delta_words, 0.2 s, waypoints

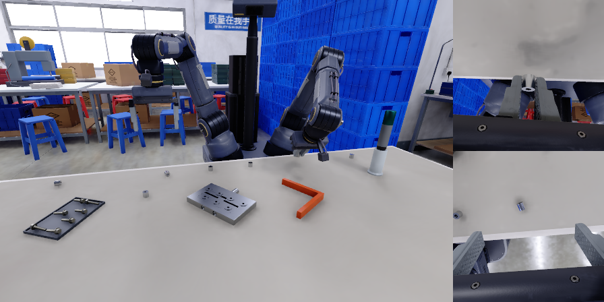R -217 190 705, 0 100 0, -97 0 -23, 110. L 271 318 806, -6 75 66, -100 0 -9, 15. Base. Camera 369, 0 36 93, 100 0 0

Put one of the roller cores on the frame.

R right 0 tipaway 0 L left 26 up 5 near 33 ccw 12 close 7
